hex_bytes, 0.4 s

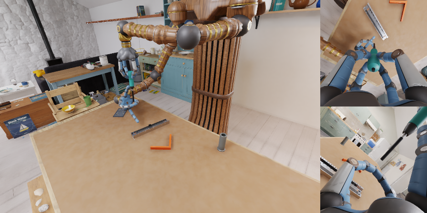R -233 541 1012, 62 -18 -76, -77 0 -63, 0, tips 0 -7 163, 140 0 162, 0 8 163, -140 0 162. L -219 314 1008, -3 100 -1, 66 1 -75, 29, tips 0 25 178, 25 2 179, 3 -24 178, -24 -2 178. Base. Camera 737, -4 49 87, 100 7 0

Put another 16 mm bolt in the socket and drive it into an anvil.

800800800800800800FFF8008008008008008008008008008008008007E780580580780A958EE77F38008008138098088008008007EE7E880F800800800
